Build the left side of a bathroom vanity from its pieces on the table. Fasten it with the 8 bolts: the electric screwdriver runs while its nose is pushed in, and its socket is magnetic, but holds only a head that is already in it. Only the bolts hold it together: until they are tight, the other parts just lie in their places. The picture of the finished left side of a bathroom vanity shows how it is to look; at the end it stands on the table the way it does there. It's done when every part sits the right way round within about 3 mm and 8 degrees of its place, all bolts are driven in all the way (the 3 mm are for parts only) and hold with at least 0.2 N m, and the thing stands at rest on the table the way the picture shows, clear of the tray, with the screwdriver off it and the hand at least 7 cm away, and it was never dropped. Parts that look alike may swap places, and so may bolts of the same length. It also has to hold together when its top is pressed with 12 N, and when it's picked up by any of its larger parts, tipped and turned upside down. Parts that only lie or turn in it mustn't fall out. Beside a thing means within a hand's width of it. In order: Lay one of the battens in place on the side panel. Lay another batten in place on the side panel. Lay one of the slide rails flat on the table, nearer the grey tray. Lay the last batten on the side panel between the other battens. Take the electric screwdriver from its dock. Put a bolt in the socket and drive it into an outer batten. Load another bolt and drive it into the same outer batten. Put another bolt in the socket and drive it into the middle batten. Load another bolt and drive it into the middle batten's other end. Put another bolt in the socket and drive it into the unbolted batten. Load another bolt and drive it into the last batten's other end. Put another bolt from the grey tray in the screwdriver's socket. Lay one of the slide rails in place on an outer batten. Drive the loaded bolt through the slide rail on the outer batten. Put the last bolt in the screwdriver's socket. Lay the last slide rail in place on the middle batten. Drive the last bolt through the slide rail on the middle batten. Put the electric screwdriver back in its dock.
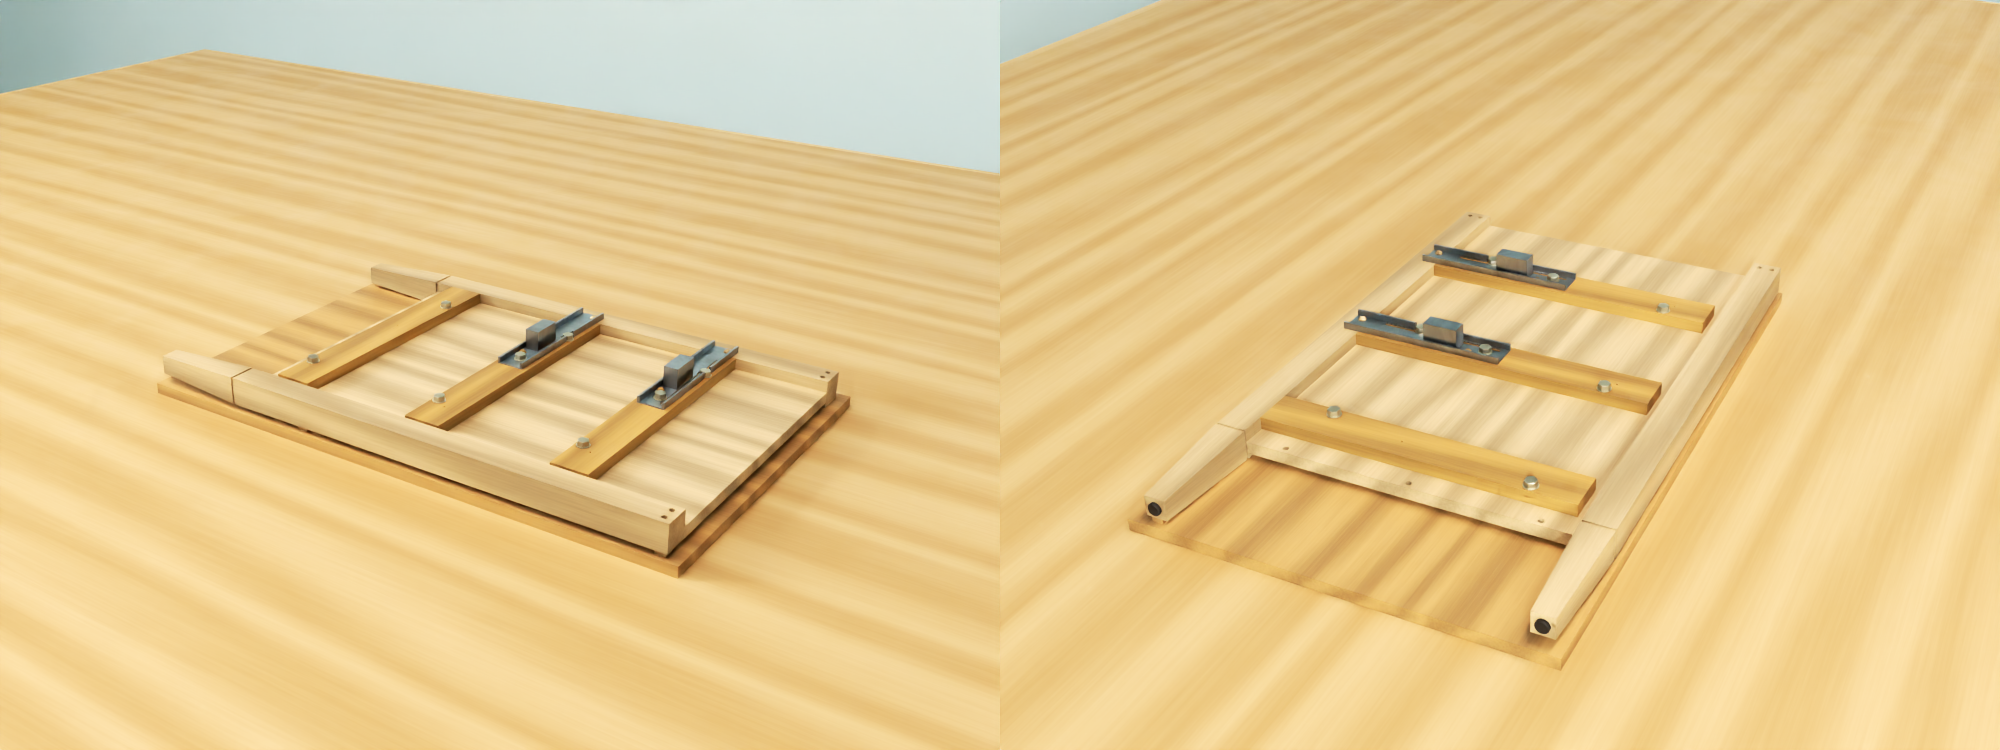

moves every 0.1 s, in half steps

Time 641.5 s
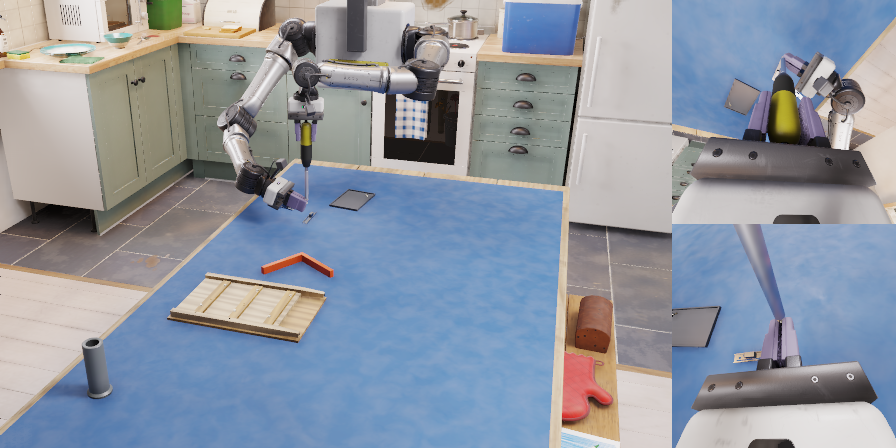C524 R478700737589534471468502405001e421667828 L478654735499600496400499507032e560614754

L499502498
L501500497
hold
L503498501
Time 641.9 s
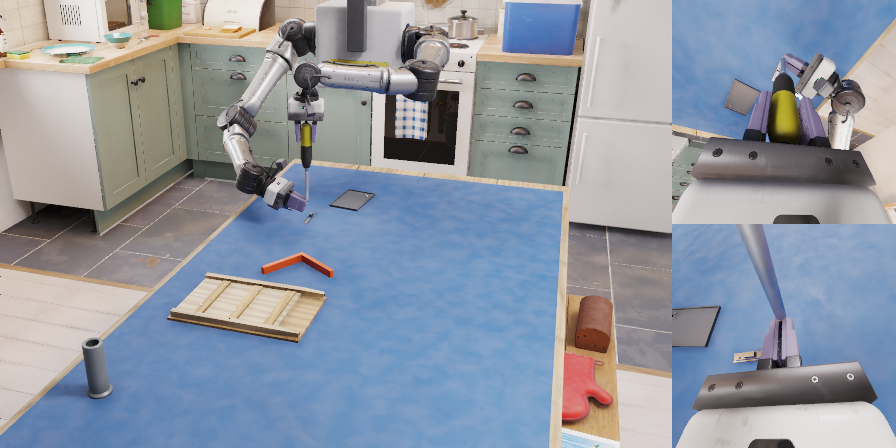C524 R478701737589535471468502405001e421667828 L478655735499600496400499506032e560614754

L503498503
L502500504
L496500502
hold
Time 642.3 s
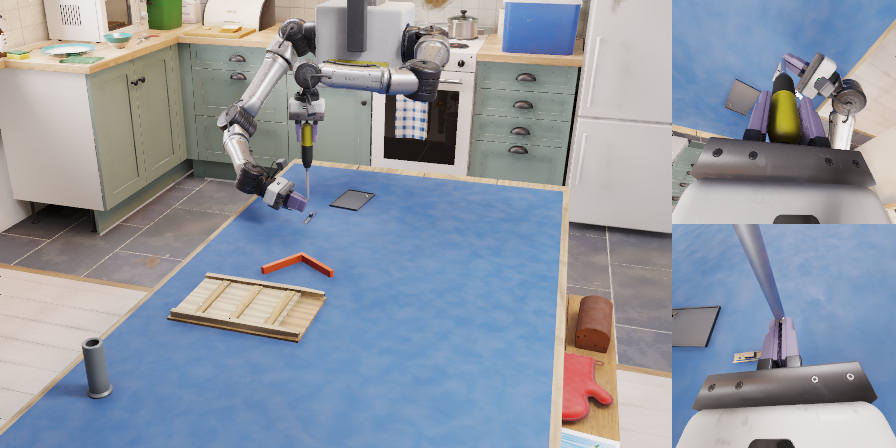C524 R479701737589535471468502405001e421667828 L479655735499600496400499506032e560614754

L497500497
hold
R500498500499500498500 L500498496
L500498496
